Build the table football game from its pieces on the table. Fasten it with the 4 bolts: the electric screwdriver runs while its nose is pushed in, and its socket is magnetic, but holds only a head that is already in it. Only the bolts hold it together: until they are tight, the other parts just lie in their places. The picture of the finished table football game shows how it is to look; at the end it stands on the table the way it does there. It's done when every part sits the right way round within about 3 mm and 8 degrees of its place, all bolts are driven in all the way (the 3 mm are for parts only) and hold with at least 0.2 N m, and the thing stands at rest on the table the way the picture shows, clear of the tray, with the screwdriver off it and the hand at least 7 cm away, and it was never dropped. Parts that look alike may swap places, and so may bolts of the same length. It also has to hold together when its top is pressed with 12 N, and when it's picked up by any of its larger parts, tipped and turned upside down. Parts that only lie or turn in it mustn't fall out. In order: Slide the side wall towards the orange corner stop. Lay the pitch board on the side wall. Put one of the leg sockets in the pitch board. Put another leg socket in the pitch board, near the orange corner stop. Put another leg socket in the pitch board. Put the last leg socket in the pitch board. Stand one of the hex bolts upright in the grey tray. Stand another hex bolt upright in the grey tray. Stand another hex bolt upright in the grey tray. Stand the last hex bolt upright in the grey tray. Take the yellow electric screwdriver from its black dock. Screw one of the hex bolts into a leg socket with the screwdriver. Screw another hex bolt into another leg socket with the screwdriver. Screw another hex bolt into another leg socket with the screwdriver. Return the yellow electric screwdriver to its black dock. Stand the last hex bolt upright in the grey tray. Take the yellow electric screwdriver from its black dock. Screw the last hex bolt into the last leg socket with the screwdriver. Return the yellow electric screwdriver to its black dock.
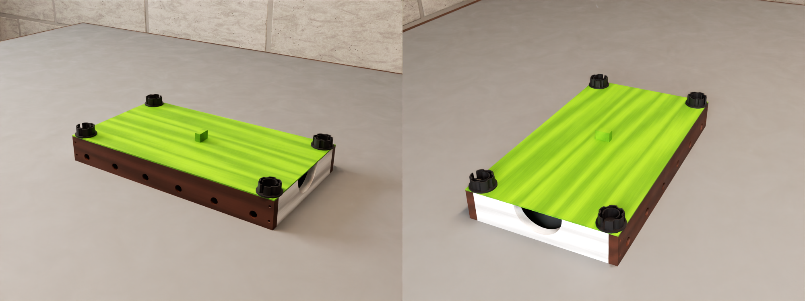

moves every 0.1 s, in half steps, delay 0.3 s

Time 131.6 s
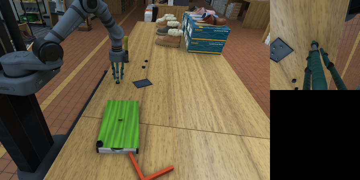C534 R468644492500600499416499445038e439526466

R501518498
R501510498
hold
R500500500
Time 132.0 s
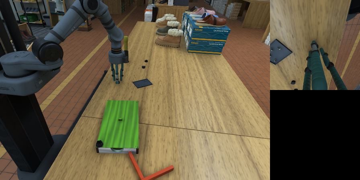C534 R467647492500600500416500445038e440527466

R500500500500500500462
hold
hold
hold
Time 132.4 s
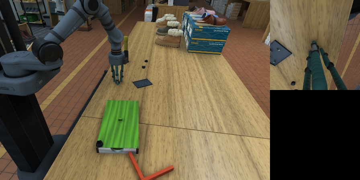C534 R467648491500600500416500445038e440528466

hold
hold
hold
hold
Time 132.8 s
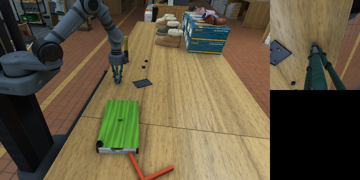C534 R467648491500600500416500445023e440528466

hold
hold
hold
hold
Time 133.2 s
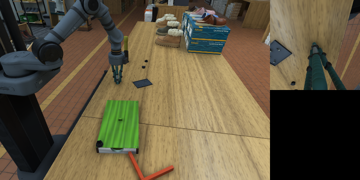C534 R467648491500600500416500445023e440528466

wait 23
R500498500
R501488498
R502476492500502500500
R506458475500508500500
R512444454499514502500
R519452426499522502500
R523470407499528502500
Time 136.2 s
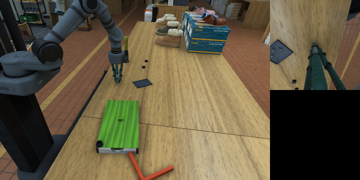C534 R467644490500600501416501446023e439526465

R523480398500530500500
R524482396498530499500
R524482396498530499500
R527482395497530501500
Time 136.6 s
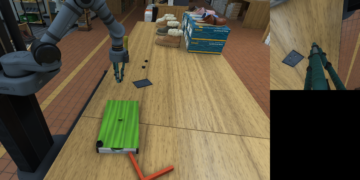C534 R471635474500600501408500462023e438519452

R527486395499530502500
R527490395500532500500
R524494396498532499500
R523496398498530499500
